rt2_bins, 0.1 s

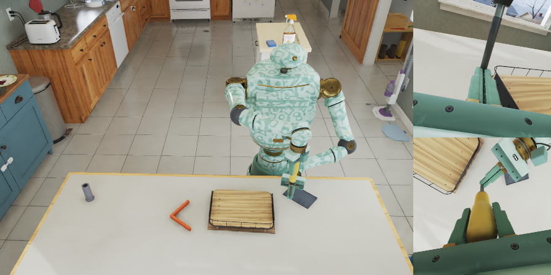R 539 20 292, 1 0 -100, -71 70 0, 34. L 529 22 114, 96 -26 -6, -26 -96 0, 2. Base. Camera 1642 -248 1305, -79 -8 -60, -7 100 -4

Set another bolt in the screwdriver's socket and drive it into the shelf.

0 128 128 127 128 128 128 254 128 128 128 128 128 128 248 128 128 128
